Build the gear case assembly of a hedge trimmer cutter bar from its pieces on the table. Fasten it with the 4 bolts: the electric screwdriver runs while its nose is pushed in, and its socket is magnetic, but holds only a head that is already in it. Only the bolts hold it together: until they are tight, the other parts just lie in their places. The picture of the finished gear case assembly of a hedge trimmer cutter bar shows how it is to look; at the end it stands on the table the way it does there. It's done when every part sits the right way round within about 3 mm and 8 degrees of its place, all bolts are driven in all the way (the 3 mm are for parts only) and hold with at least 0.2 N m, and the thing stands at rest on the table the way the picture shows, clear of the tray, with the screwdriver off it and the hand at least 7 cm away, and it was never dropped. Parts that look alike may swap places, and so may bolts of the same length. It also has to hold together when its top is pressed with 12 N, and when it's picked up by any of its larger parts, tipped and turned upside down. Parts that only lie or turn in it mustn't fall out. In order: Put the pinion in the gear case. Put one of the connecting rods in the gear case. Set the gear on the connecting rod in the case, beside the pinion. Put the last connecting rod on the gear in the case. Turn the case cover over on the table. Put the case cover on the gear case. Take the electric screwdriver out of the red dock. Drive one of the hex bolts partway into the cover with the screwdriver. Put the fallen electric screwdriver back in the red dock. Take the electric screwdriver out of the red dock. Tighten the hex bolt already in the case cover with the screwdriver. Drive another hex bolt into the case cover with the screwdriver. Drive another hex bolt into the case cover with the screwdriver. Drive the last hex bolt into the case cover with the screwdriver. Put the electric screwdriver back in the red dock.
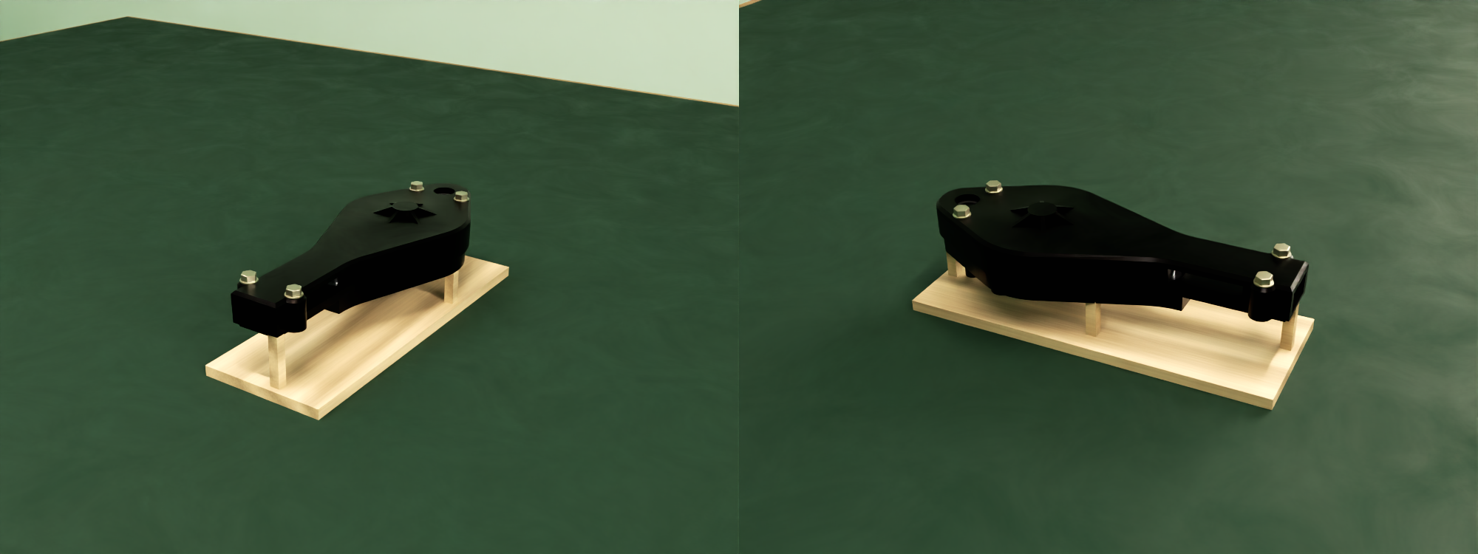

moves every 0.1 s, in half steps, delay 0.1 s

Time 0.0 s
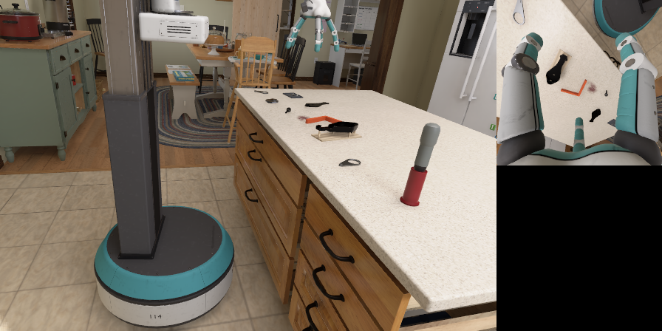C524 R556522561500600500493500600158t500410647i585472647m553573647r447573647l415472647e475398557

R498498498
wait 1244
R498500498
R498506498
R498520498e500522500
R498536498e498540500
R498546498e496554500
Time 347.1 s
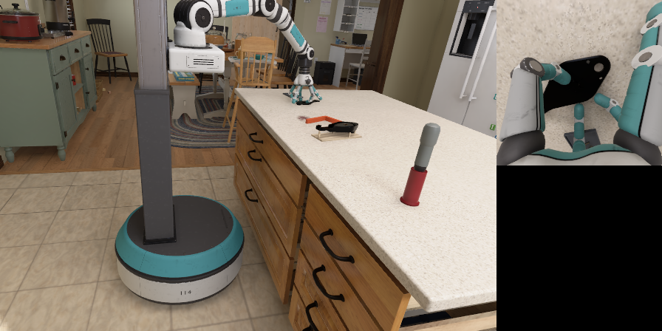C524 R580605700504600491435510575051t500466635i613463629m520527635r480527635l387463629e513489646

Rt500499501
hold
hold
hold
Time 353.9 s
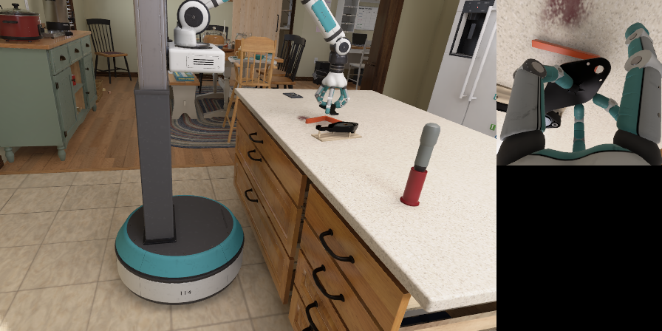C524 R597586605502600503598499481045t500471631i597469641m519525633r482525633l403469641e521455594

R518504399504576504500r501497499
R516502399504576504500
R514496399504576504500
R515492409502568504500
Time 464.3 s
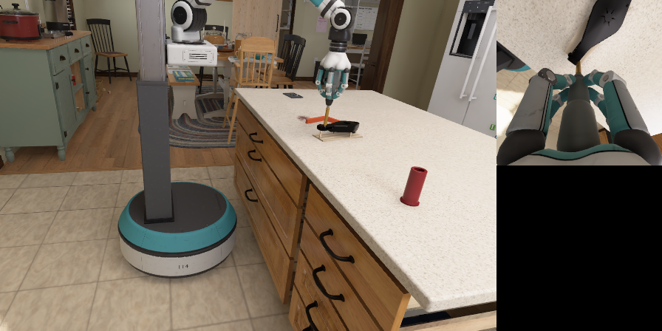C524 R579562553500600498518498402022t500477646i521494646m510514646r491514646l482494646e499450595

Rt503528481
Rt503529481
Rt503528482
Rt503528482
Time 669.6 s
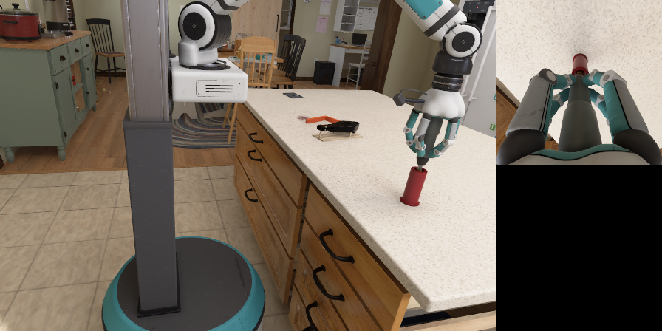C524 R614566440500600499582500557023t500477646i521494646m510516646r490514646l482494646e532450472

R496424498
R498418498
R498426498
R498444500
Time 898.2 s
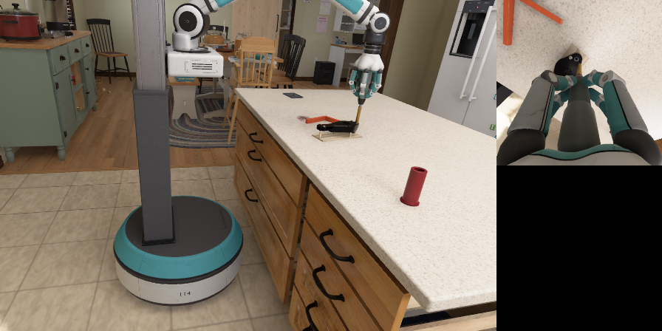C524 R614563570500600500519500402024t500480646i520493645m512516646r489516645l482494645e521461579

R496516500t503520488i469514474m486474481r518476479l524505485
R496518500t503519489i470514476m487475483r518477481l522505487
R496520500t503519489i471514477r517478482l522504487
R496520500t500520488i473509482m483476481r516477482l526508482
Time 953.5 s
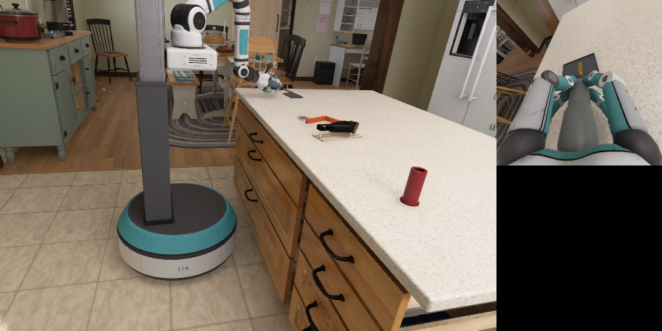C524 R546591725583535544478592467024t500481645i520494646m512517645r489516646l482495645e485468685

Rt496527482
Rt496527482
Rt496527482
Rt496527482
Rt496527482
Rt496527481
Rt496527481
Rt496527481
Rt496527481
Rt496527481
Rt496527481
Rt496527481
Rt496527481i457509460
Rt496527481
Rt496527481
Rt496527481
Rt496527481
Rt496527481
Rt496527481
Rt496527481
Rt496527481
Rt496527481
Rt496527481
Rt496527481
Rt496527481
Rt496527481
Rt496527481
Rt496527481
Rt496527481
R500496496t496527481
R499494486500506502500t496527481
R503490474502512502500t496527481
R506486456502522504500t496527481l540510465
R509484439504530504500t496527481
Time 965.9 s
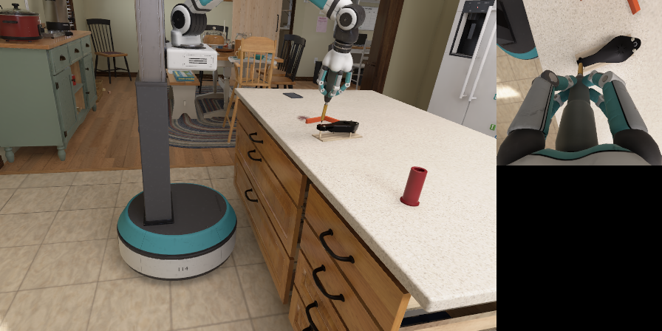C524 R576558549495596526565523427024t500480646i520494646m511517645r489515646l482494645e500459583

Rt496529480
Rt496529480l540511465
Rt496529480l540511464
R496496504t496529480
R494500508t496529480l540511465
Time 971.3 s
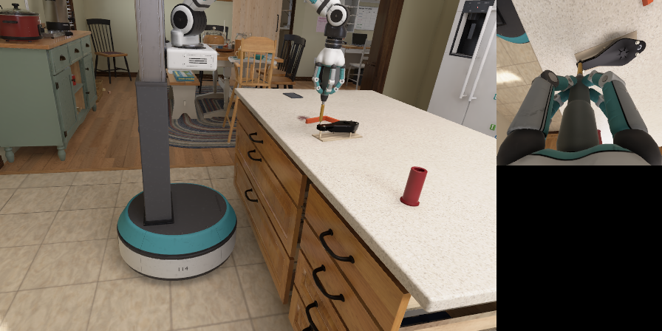C524 R575560560498600500565501424024t500480646i520494646m512517645r489516646l482494645e495447597

Rt496529480
Rt496529480
Rt496529480
Rt496529480m480467469
Rt496529480
Rt496529480
Rt496528480
Rt496528480
Rt496529480
Rt496529480
Rt496529480m480468470
Rt496528480
Rt496529480
Rt496529480
Rt496529480
Rt496529480
Rt496529480l540510464
Rt496529480i457509460
Rt496529480
Rt496529480
Rt496529480
Rt496529480
Rt496529480
Rt496529480
Rt496529480
Rt496529480
Rt496529480
Rt496529480
Rt496529480
Rt496529480
Rt496529480
Rt496529480
Rt496529480
Rt496529480
Rt496529480
Rt496529480
Rt496529479
R498498502t496529479
R498500502t496529479
R498500502t496529480
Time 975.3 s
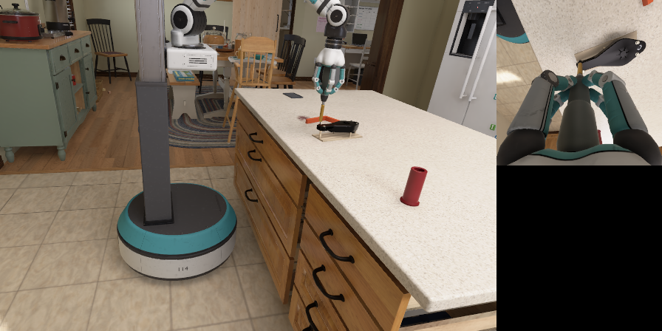C524 R575560561498600500565501424024t500480646i520494646m512517645r489516646l482494645e495447597

R498500500t496528480
R496498500t496528480
R496498500t496529479
Rt496529479l540511464
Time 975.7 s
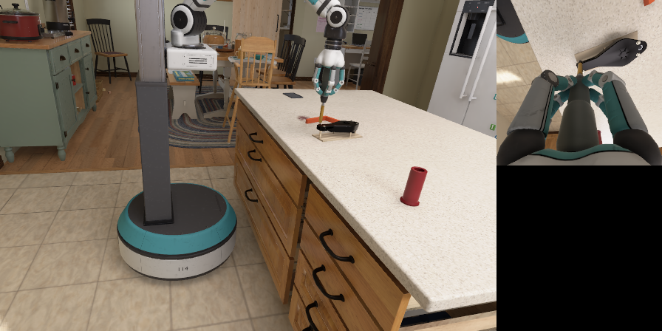C524 R575561561498600500565501424024t500480646i520494646m512517645r489516646l482494645e495447597

Rt496529479
Rt496529480m481468471
Rt496528480
Rt496528480
Rt496529480m480468471l541510463
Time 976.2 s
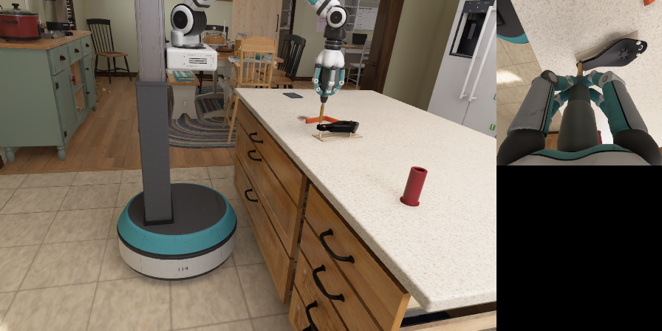C524 R575561561498600500565501424024t500480646i520494646m512516645r489516646l482494645e496447597

Rt496529480
Rt496529480
Rt496528480l540510464
R496500502t496528480
R496506502t496529480
R498508500t496529479l541510463
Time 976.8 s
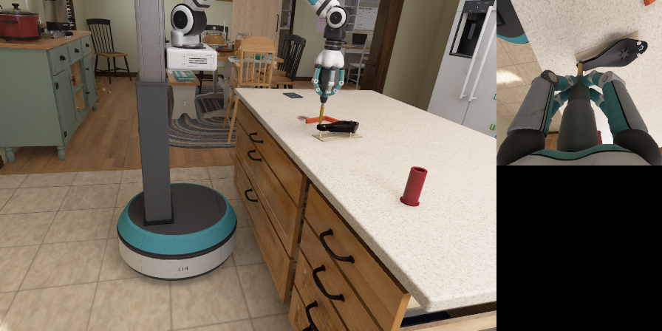C524 R575561561499600500565501424024t500480646i520494646m512516645r489516646l482494645e496447597

R498512500t496528480
Rt496528481l540510464
Rt496528481
Rt496528481
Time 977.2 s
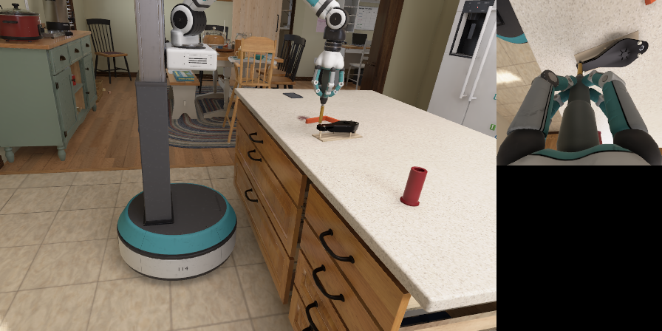C524 R575562561499600500565501424024t500480646i520494646m512516645r489516646l482494645e496447596

R496508500t496528481r519472477
Rt496528480
Rt496528480
Rt496528480
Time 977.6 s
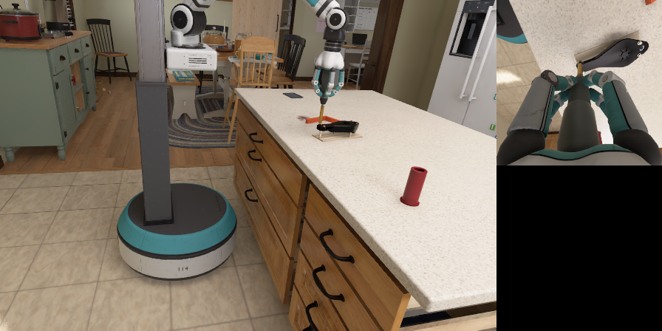C524 R575562560499600500565501424024t500480646i520494646m512516645r489516646l482494645e496448596

Rt496528480
Rt496528480
Rt496528480
R496510502t496525484i460508465m482471476r516476482l537508469
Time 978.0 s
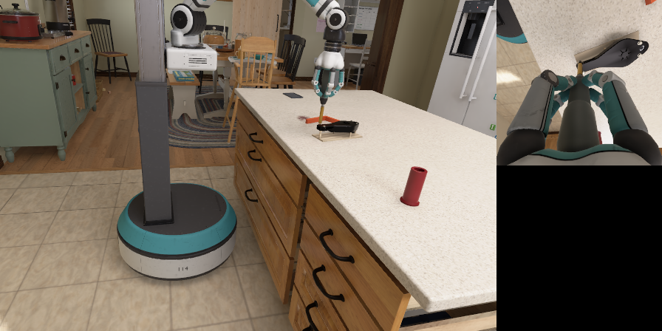C524 R575562560499600500565501424024t500480645i520494646m512516645r489516646l482494645e496448596

R496514502t496523486i461507468m484474479r514479485l535508473
R496516500t497521487i463507471m485475481r512480487l533507475
R496518500t497520488i465507473m485476482r511482488l532506477
Rt497519489i466506475m486477483r510482489l531506478
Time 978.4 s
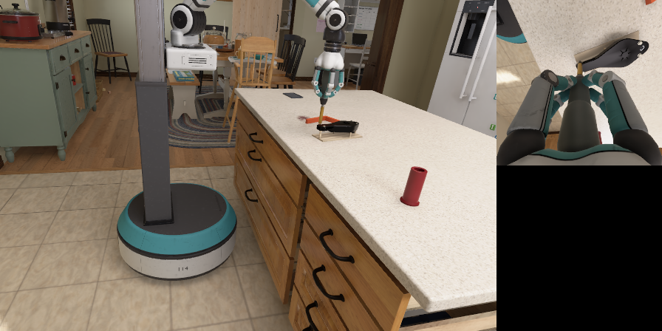C524 R575563560499600500565500424024t500480646i520494646m512516645r489516646l482494645e496448596

R496518502t500520488i470510480m483477482r516478481l527509481
R496520502i471509481m484477483r516479482l527509482
Rm484478483l526509482
R496520500t500519489i471508482r515479483
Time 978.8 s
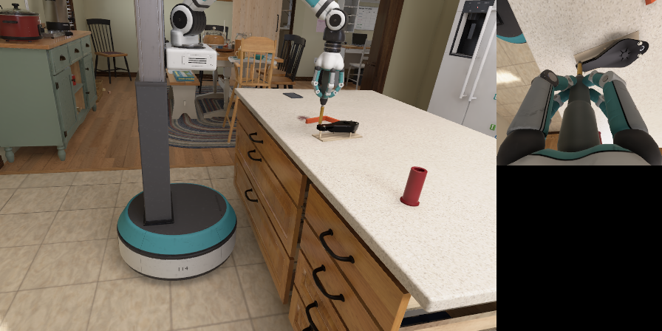C524 R575563561499600500565501424024t500480646i520494646m512517645r489516645l482494645e497448596

R496522500m485478484l526508483
Ri472508482r515480484
hold
hold
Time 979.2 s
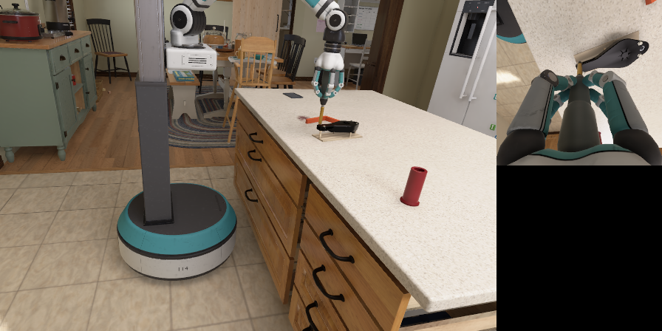C524 R575563561499600500565501424024t500480646i520494646m511517645r489516645l482494645e497448596

hold
hold
hold
R496522500
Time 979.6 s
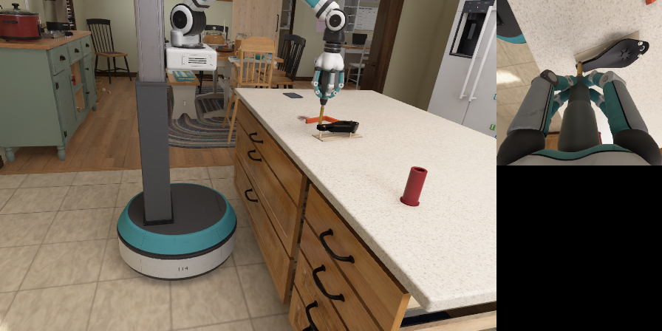C524 R575563561499600500565501424024t500480646i520494646m511517645r489516645l482494645e497448596

hold
hold
hold
hold
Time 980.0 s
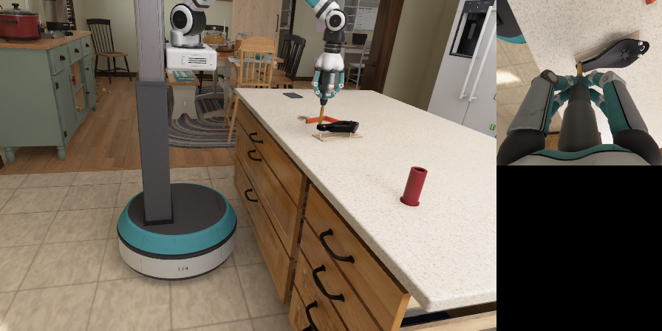C524 R575563560499600500565501424024t500480646i520494646m511517645r489516645l482494645e497448596

hold
hold
R494522502
Ri472509483
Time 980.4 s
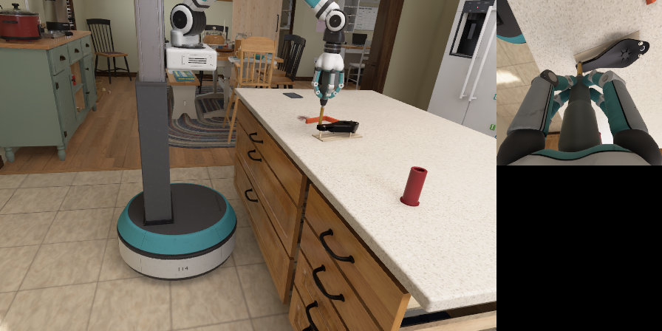C524 R575564560499600500565501424026t500480646i518488645m518513645r495520644l481501644e497448596

Rt500519489r508476485l526500485
Ri479518485l525493487
R496520500m476490487
Rl525490487
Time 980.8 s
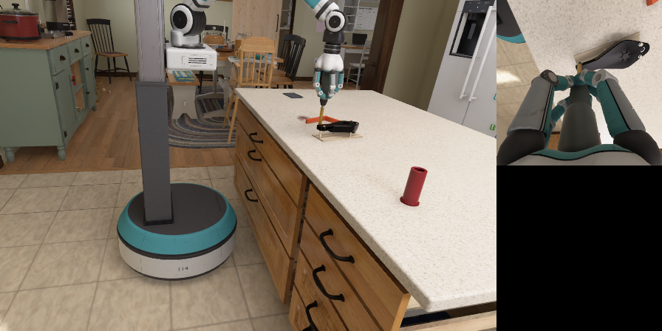C524 R575564561499600500565500424025t500480646i511483643m520506643r502521643l482509642e497448596

hold
R496522500r501475487
hold
hold
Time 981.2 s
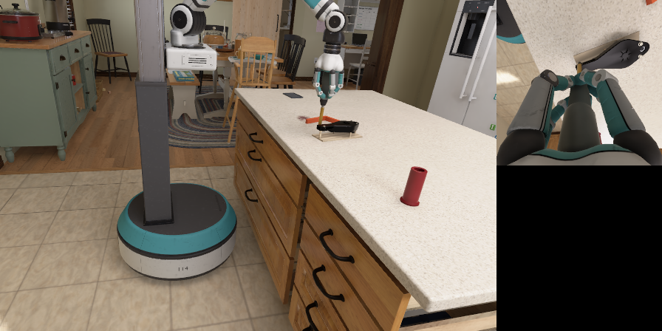C524 R575564561499600500565500424025t500480646i511483643m520506643r502521643l482509642e497448596

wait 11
R494524500t500510495i489508494m490493494r503489494l513498494
Rt500501500i499500500m500499500r500499500l501500500
Rt500499500i501500500m500501500r499500500l499500500
Rm500501500r499500500l499499500
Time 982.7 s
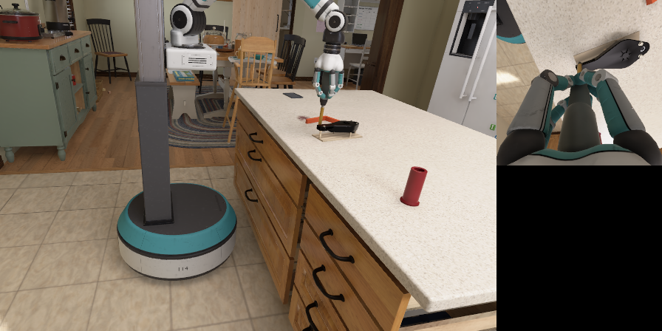C524 R575564561499600500565500424028t500479646i512482644m522506643r502522643l481510643e497448596

Rt500499499i501501499m499501500r499500500
Rm500502500r498500500l499498500
Rt500496500i505500500m501506501r495503501l495496501
Rt500492501i514503502m504512502r489508502l488489503
R496524500t500488501i520502502m501520503r481508503l484484503
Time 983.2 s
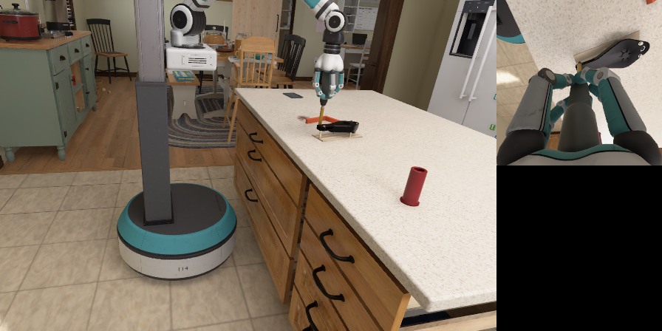C524 R575564561499600500565500424033t500475646i516482644m522510644r499524643l478508643e497448596

Rt500491500i516505502m499515502r484505502l489486502
Rt500495500i509504502m497510502r488501502l495490502
Ri503504501m498504501l500494501
R494520502r497499501
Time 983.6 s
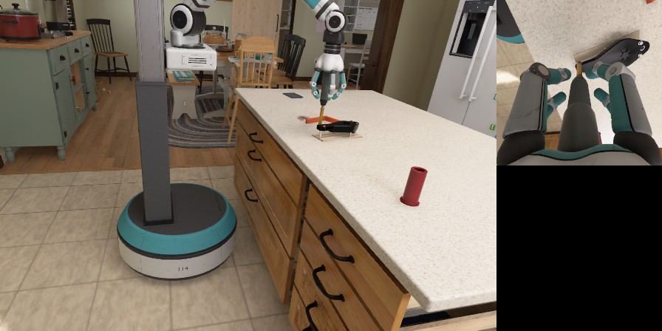C524 R575564560500600500565500424053t500465646i533487647m522527646r482529646l466492646e497448596

R494512500m499501500
R494502500502500500500l500499500
R496494498
R496490498
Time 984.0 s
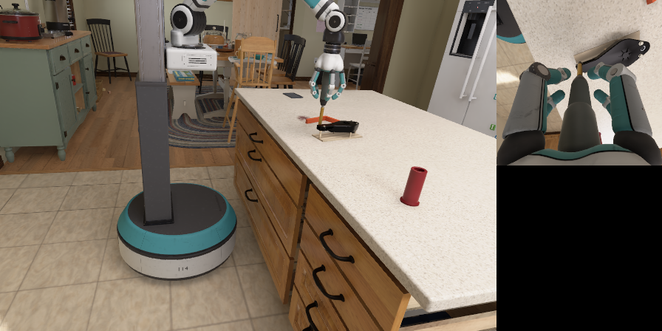C524 R575563560500600500565500424054t500465647i534489647m521528647r480529647l467489646e496448596

hold
R498498500
hold
hold
hold
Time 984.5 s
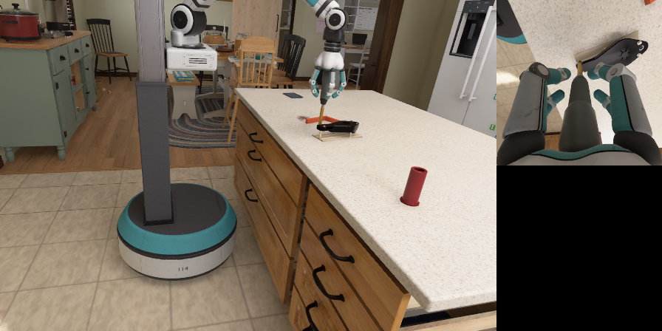C524 R575563560499600501565501424054t500465647i534489647m520528647r480529647l467489646e496447596

hold
Rm499500500r500499500
Rt500504500i496502500m497497500r502496500l503501500
Rt500505500i495502500m497496500r503496500l504501500
Rt500505500i495502500m497496500r503496500l504501500
Rt500505500i495502500m497495500r503496500l504501500
Rt500505500i495502500m497495500r503496500l504502500
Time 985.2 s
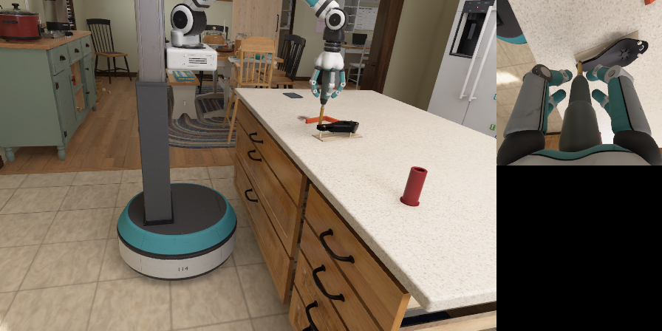C524 R575563560499600500565501424045t500470647i529490647m517524647r482525647l470490646e496447596

Rt500505500i495502500m497495500r503496500l504502500
Rt500505500i495502500m497495500r503495500l504502500
Rt500505500i495502500m497495500r503495500l505501500
Rt500505500i495502500m496495500r503495500l505501500
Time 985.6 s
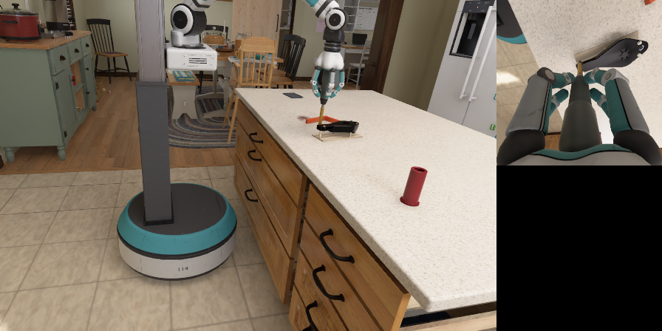C524 R575563560499600500565501424033t500476647i524492647m514519647r485520647l475492647e496447596

Rt500505500i499500499m499499499r504495499l505501500
Rt500500499i500500499m500500499r502497499l505502500
Rt500500499r501500499l505502500
Rl503501500
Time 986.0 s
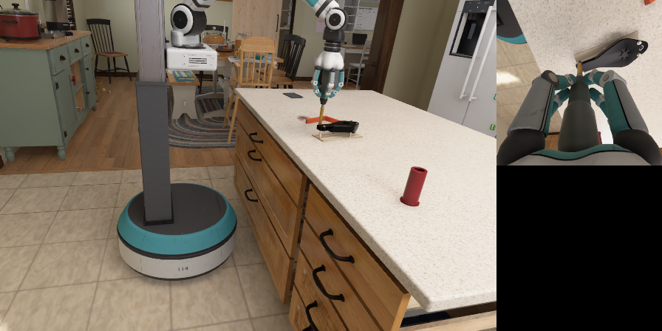C524 R575563560499600501565501424029t500477647i523493647m514519647r487517647l480493647e496447596

Rt500516493i481506490m488483490r512484490l517505490
Rt500527484i466511477m479471476r521471476l531510476
Rt500533477i458514465m474464464r525464464l539513464
Ri460513466
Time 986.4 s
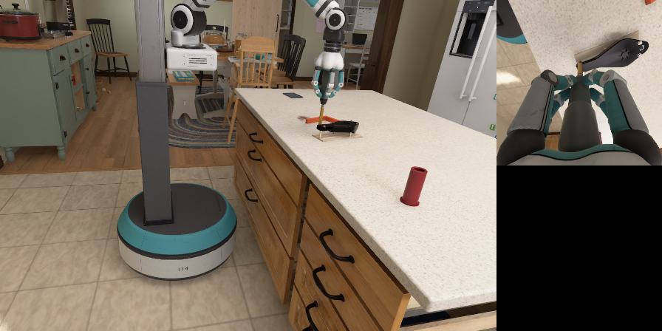C524 R575563560499600501565501424025t500480646i521493646m512517646r489516646l482494646e496447596

Rl538512466
Rt500531478m476465465r525466465
hold
R498498500500498500500
R498498502500492500500
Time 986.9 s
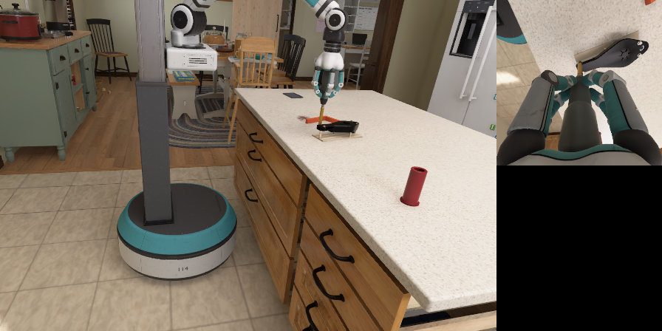C524 R575563560499600501565501424024t500480646i520493646m512517646r489515646l482494646e496448596

R498498504498490500500
R500498508494494502500
R505496512490498505500
R509496520486500509500
